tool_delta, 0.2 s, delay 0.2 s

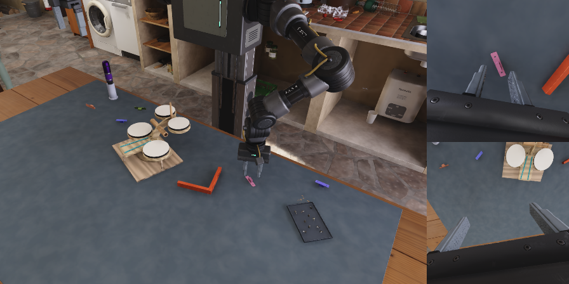R -470 320 1014, 0 100 0, 81 0 -58, 110. L 147 778 799, 0 100 0, -98 0 17, 40. Camera 823, 0 62 78, 100 0 0

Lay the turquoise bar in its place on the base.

R500500500 L502501500500500422500
